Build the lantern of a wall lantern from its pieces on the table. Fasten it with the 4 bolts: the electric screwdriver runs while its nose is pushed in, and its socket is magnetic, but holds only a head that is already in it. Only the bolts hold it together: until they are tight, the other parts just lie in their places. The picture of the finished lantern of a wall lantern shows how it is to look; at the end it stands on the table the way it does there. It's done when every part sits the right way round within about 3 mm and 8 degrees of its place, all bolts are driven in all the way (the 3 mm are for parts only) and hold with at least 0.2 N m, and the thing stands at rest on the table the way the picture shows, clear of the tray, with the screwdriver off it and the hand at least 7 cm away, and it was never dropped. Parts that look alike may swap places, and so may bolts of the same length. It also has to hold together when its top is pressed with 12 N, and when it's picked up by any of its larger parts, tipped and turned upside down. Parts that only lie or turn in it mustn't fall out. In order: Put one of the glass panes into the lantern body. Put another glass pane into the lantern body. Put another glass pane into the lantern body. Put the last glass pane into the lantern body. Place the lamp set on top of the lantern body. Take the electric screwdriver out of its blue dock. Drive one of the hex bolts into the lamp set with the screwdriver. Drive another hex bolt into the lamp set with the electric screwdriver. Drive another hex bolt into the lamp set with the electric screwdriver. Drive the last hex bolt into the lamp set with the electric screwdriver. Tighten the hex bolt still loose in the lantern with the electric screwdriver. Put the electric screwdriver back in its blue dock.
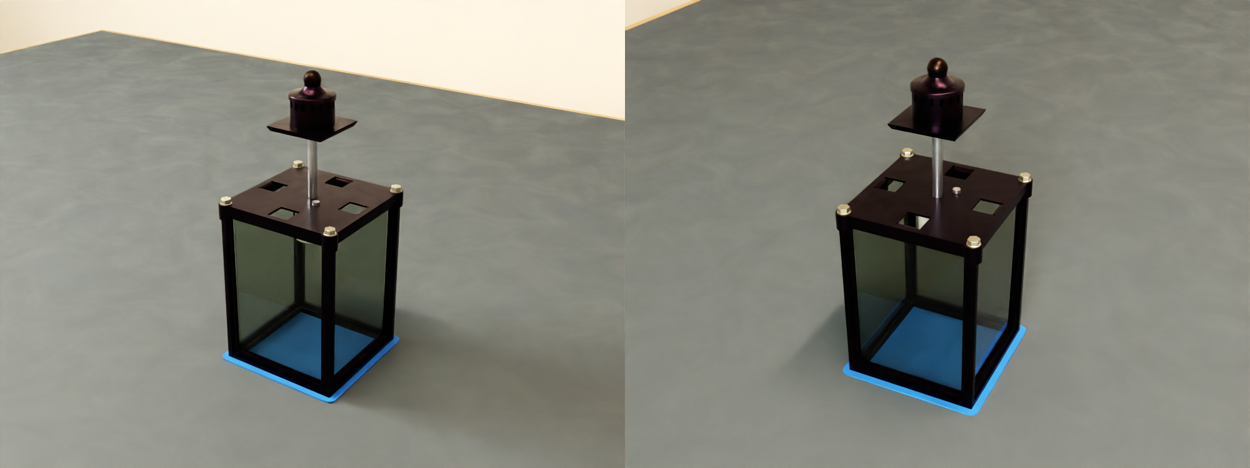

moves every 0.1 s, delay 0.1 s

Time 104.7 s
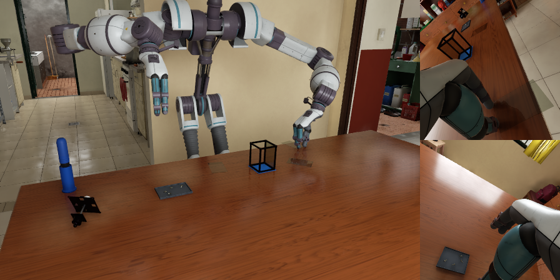C520 R460559502500600500523500403119t521487652i530630654m506630655e354510588 L608627596502600495580501560007t520461653i523422654m509445589e659541715

L498500504
L499496502
L500491501499498501500t501501500
L500485501497496503500t500503500i499497500m500500502
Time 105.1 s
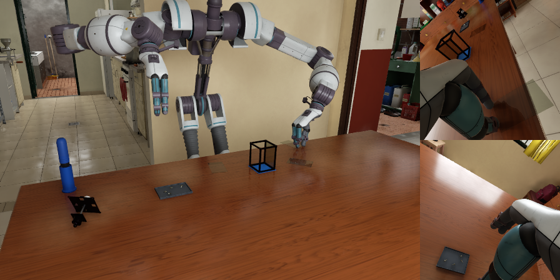C520 R460559502500600500523500403119t521487652i530630654m506630655e354510588 L607627597502600495580501560007t521461653i523422654m509445589e659541716

L498483504495491506500t500506500i499495500m500500503
L496482508492487509500i499495500
L494485512489483511500m499500502
L493489515486480512500
